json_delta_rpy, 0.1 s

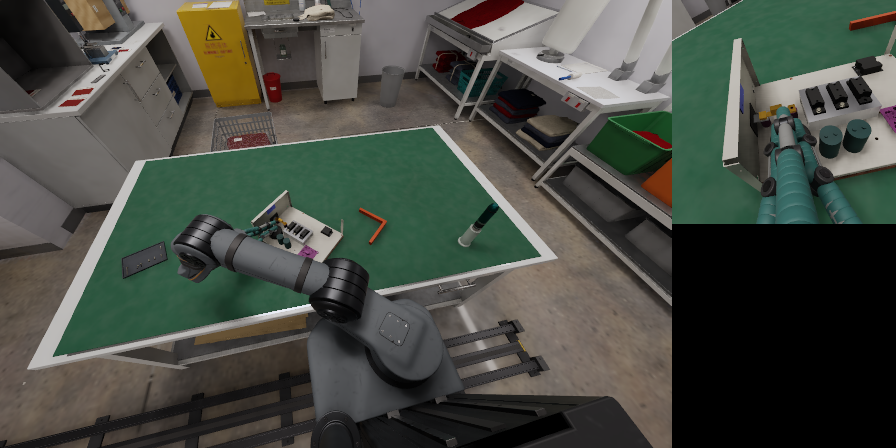R 566 280 74, 64 -66 -39, -49 -74 46, 9. Base. Camera 12 153 771, 58 -13 -80, -22 -98 0

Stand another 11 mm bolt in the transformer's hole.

{"arm": {"position": {"x": -0.4, "y": 0.5, "z": -1.6}, "rotation": {"roll": -0.9, "pitch": -0.9, "yaw": 0.2}, "grip": 0.05}}
